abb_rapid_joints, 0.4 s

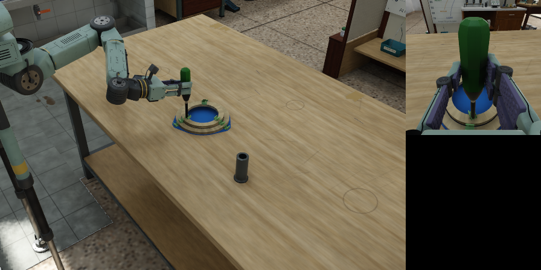R joints -16 97 96 134 164 106 -103, 680 -309 173, 96 -17 -20, -17 -99 1, 33. Torso joints 579. Base. Camera -43 -1311 927, 49 61 -62, 78 -63 0
MoveAbsJ [-15.6,97.1,95.7,134.1,163.9,105.8,-103.2], vmax, fine, tool0;
g_MoveTo 33.3;
Set_torso [578.6];
Set_base [0.0,0.0,0.0];

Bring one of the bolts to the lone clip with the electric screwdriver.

MoveAbsJ [-16.1,97.1,95.8,134.5,164.1,105.8,-103.3], vmax, fine, tool0;
g_MoveTo 19.7;
